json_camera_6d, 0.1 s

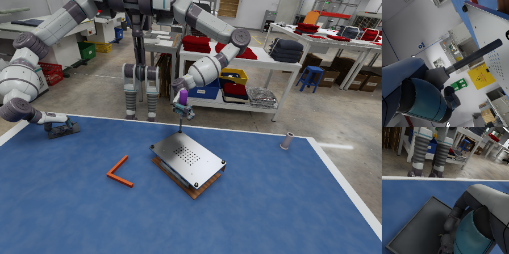R -696 31 1007, -11 72 68, 76 -38 53, 0, tips 24 43 133, 27 73 135, 9 55 93. L 18 -60 851, 72 48 -50, 67 -31 67, 0, tips 48 -74 129, 29 -47 85, 8 -47 83. Base. Camera 1461, 10 -80 -60
{"right": {"position": [-0.696, 0.031, 1.007], "rotation": [-0.645, -0.572, 0.506, 0.756, -0.384, 0.530], "gripper": 0.000, "thumb": [0.024, 0.043, 0.133], "index": [0.027, 0.073, 0.135], "middle": [0.009, 0.055, 0.093]}, "left": {"position": [0.018, -0.060, 0.851], "rotation": [-0.167, 0.816, 0.553, 0.675, -0.314, 0.668], "gripper": 0.000, "thumb": [0.048, -0.074, 0.129], "index": [0.029, -0.047, 0.085], "middle": [0.008, -0.047, 0.083]}, "base": [0.000, 0.000, 0.000]}

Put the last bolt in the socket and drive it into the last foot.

{"right": {"position": [-0.697, 0.036, 1.010], "rotation": [-0.646, -0.569, 0.509, 0.755, -0.379, 0.535], "gripper": 0.000, "thumb": [0.024, 0.043, 0.133], "index": [0.026, 0.073, 0.136], "middle": [0.009, 0.055, 0.092]}, "left": {"position": [0.018, -0.062, 0.851], "rotation": [-0.173, 0.814, 0.555, 0.674, -0.313, 0.669], "gripper": 0.000, "thumb": [0.046, -0.078, 0.128], "index": [0.031, -0.057, 0.072], "middle": [0.008, -0.057, 0.073]}, "base": [0.000, 0.000, 0.000]}
